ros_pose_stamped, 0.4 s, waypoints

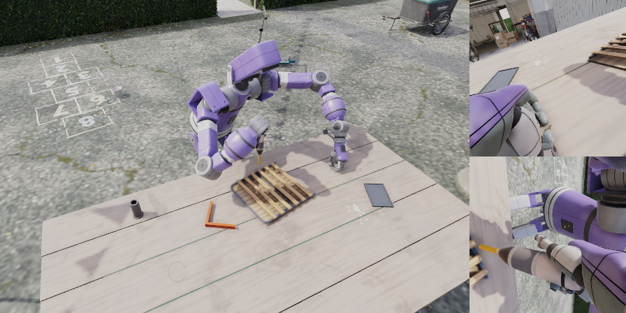R 341 -49 223, 19 75 -63, -98 6 -21, 0, tips 72 92 79, 21 34 81, 5 36 71, -12 43 47. L 583 211 -2, -14 -27 -95, -89 46 0, 4, tips 18 -33 106, 18 -61 108, 6 -44 75, -10 -40 66. Base. Camera 1062 -961 1063, -55 53 -64, 70 72 -1
right_pose: {position: {x: 0.3406, y: -0.0490, z: 0.2231}, orientation: {x: -0.650, y: 0.628, z: 0.215, w: 0.371}}
right_gripper: {position: 0.0000}
right_thumb: {thumb_x: 0.0716, thumb_y: 0.0923, thumb_z: 0.0785}
right_index: {index_x: 0.0211, index_y: 0.0336, index_z: 0.0811}
right_middle: {middle_x: 0.0045, middle_y: 0.0360, middle_z: 0.0710}
right_ring: {ring_x: -0.0121, ring_y: 0.0426, ring_z: 0.0470}
left_pose: {position: {x: 0.5827, y: 0.2107, z: -0.0016}, orientation: {x: 0.512, y: -0.845, z: 0.080, w: 0.133}}
left_gripper: {position: 0.0044}
left_thumb: {thumb_x: 0.0177, thumb_y: -0.0331, thumb_z: 0.1064}
left_index: {index_x: 0.0182, index_y: -0.0612, index_z: 0.1079}
left_middle: {middle_x: 0.0063, middle_y: -0.0437, middle_z: 0.0746}
left_ring: {ring_x: -0.0100, ring_y: -0.0403, ring_z: 0.0662}
base: {forward: 0.0000, left: 0.0000, turn_left: 0.000}

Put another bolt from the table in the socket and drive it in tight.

right_pose: {position: {x: 0.3404, y: -0.0493, z: 0.2239}, orientation: {x: -0.651, y: 0.628, z: 0.213, w: 0.369}}
right_thumb: {thumb_x: 0.0646, thumb_y: 0.0954, thumb_z: 0.0807}
right_index: {index_x: 0.0214, index_y: 0.0321, index_z: 0.0744}
right_middle: {middle_x: 0.0055, middle_y: 0.0374, middle_z: 0.0642}
right_ring: {ring_x: -0.0131, ring_y: 0.0453, ring_z: 0.0464}
left_pose: {position: {x: 0.5831, y: 0.2106, z: -0.0051}, orientation: {x: 0.512, y: -0.845, z: 0.080, w: 0.133}}
left_gripper: {position: 0.0043}
left_index: {index_x: 0.0179, index_y: -0.0613, index_z: 0.1078}
left_middle: {middle_x: 0.0063, middle_y: -0.0439, middle_z: 0.0747}
left_ring: {ring_x: -0.0100, ring_y: -0.0402, ring_z: 0.0660}
